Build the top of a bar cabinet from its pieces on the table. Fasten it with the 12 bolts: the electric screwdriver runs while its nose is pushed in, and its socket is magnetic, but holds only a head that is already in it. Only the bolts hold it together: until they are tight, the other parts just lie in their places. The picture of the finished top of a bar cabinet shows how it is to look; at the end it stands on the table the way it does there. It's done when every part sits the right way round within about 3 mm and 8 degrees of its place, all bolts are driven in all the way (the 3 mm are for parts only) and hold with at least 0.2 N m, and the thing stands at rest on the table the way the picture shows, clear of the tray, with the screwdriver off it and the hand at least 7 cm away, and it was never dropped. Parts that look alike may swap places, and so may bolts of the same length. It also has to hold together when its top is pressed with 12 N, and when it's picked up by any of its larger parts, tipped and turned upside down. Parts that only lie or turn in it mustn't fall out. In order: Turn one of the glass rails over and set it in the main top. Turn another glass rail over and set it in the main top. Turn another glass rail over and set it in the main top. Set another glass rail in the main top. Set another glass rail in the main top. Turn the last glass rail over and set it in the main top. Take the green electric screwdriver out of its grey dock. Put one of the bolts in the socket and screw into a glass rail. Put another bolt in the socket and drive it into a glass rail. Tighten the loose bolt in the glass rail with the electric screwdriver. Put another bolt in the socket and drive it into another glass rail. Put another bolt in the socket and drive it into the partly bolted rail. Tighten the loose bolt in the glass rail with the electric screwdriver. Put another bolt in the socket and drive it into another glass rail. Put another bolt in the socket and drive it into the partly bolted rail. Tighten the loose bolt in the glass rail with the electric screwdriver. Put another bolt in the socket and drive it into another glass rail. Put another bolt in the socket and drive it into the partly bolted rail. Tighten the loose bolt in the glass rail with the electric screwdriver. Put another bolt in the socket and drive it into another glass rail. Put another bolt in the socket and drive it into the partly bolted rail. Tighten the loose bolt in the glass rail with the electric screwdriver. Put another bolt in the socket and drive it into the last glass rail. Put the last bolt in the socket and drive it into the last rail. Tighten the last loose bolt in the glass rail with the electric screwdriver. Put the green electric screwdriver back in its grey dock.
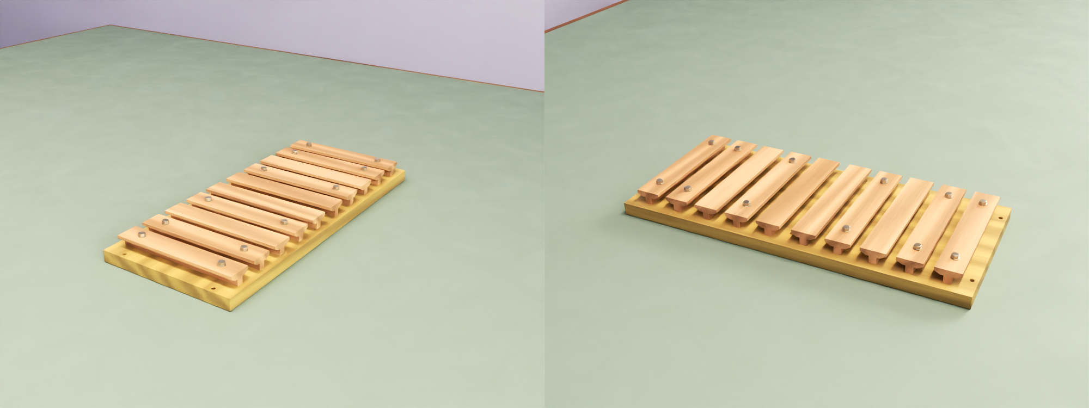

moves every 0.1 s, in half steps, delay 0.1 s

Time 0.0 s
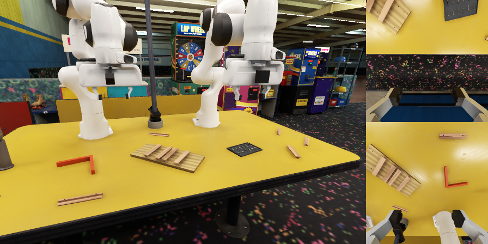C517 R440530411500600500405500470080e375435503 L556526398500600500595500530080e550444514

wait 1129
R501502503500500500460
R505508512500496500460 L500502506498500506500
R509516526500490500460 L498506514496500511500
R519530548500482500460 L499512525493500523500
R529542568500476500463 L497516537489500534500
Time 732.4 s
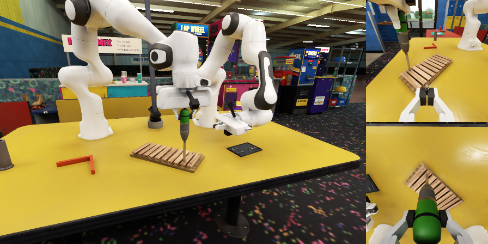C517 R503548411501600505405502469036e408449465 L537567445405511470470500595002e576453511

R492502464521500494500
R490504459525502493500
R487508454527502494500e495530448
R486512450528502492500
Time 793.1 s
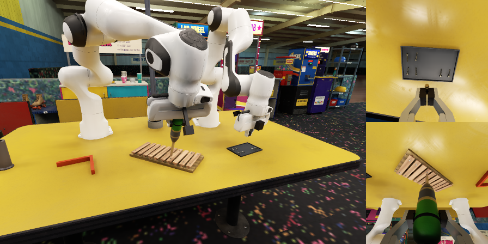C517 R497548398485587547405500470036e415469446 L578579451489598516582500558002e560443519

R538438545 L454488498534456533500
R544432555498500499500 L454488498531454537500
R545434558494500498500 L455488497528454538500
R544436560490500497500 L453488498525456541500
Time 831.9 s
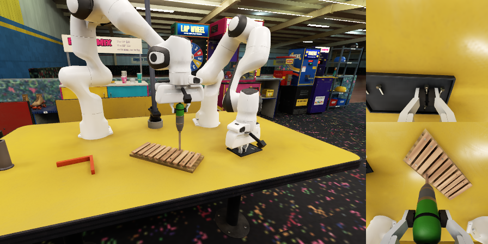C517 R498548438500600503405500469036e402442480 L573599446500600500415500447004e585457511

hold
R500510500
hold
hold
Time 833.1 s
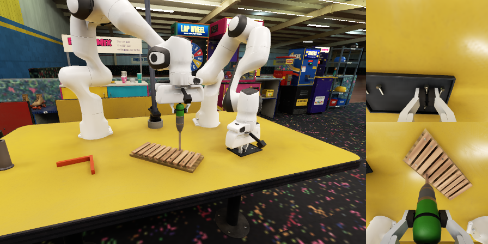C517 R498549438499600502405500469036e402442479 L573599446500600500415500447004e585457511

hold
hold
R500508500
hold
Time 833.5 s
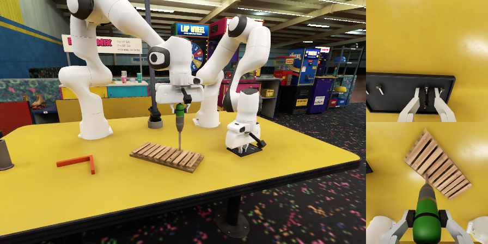C517 R498549438499600502405500469036e402442479 L573599446500600500415500447004e585457511

hold
hold
hold
hold
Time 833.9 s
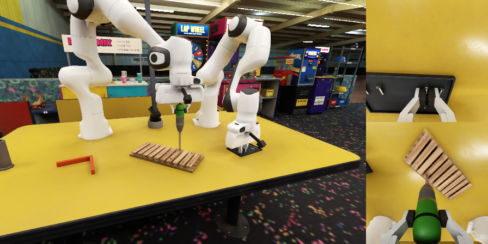C517 R498549438499600502405500469036e402442479 L573599446500600500415500447004e585457511

hold
hold
hold
hold
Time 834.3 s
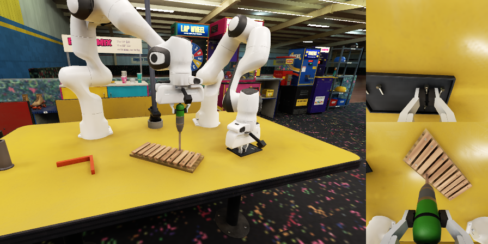C517 R498549438499600502405500469036e402442479 L573599446500600500415500447004e585457511

hold
hold
hold
hold
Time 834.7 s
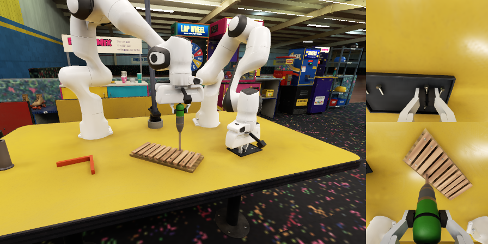C517 R498549438499600502405500469036e402442479 L573599446500600500415500447004e585457511

R499508502
hold
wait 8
R497510501
hold
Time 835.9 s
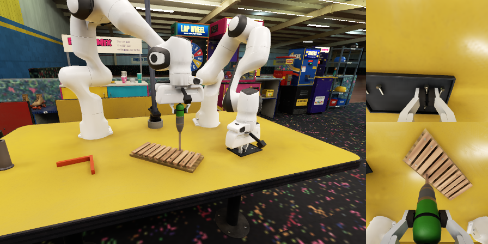C517 R498549438499600502405500469036e402442479 L573599446500600500415500447004e585457511

hold
hold
hold
hold
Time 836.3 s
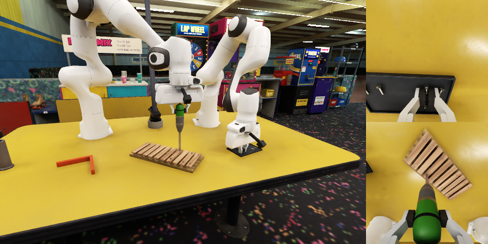C517 R498549438500600502405500469036e402442480 L573599446500600500415500447004e585457511

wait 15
R500512500
hold
R497512501
hold
hold
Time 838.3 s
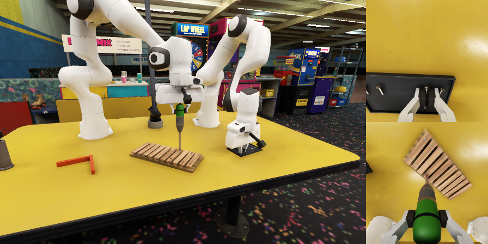C517 R498549438500600502405500469036e402442479 L573599446500600500415500447004e585457511

hold
R500512500
hold
hold
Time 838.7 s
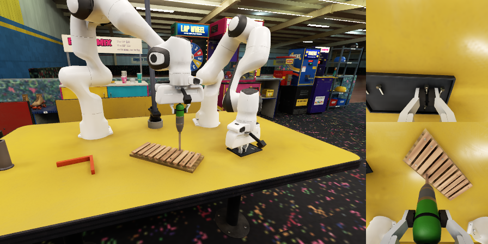C517 R498549438500600502405500469036e402442480 L573599446500600500415500447004e585457511

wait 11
R499512502
hold
hold
R500514500
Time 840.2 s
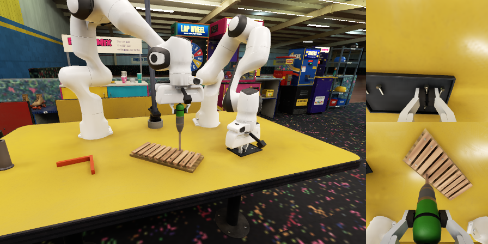C517 R498549438499600502405500470036e402442479 L573599446500600500415500447004e585457511

hold
hold
R498514499
hold
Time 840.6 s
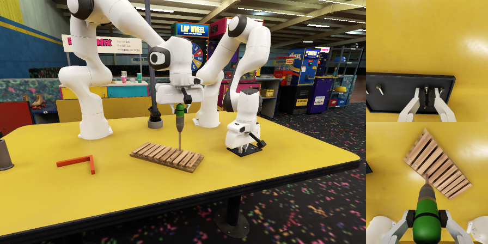C517 R498549438499600502405500469036e402442479 L573599446500600500415500447004e585457511

hold
hold
hold
hold
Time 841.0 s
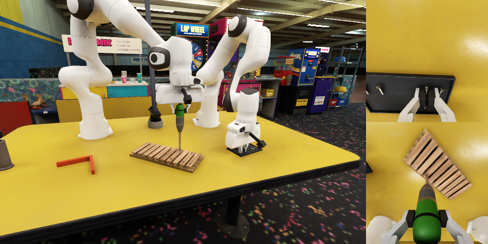C517 R498549438499600503405500469036e402442479 L573599446500600500415500447004e585457511

hold
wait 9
R497514501
hold
hold
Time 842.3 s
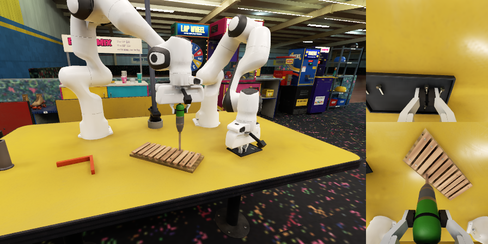C517 R498549438499600503405500469036e402442479 L573599446500600500415500447004e585457511

R497516501
hold
hold
R500518500
hold
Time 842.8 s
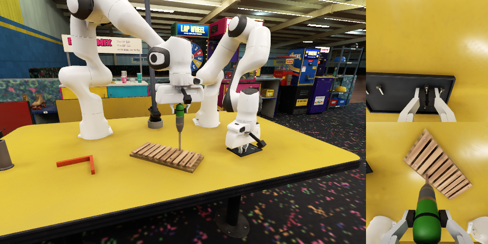C517 R498549438500600502405500469036e402442479 L573599446500600500415500447004e585457511

R499518502
hold
hold
hold
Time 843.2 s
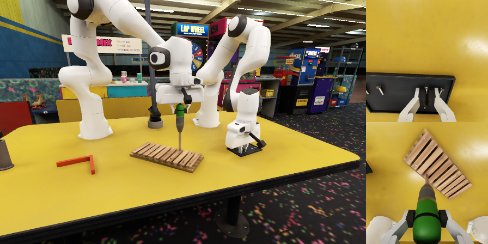C517 R498549438499600502405500470036e402442479 L573599446500600500415500447004e585457511

hold
hold
hold
hold
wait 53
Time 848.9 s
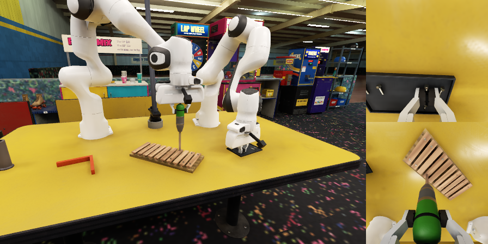C517 R498549438499600502405500470036e402442479 L573599446500600500415500447004e585457511

hold
hold
hold
hold
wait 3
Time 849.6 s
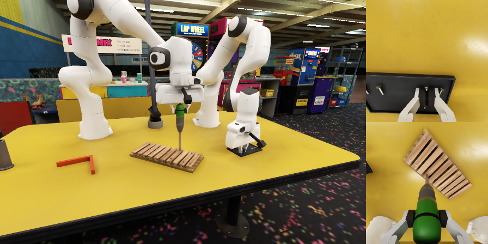C517 R498549438499600502405500470036e402442479 L573599446500600500415500447004e585457511

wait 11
R499514502
R497510501
R497506501
R497502501
R500498500
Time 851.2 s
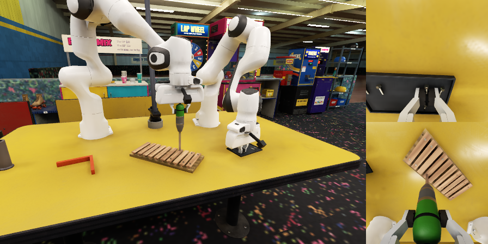C517 R498549438500600502405500469036e402442479 L573599446500600500415500447004e585457511

R500498500
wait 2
R500504500
R500506500
R500510500
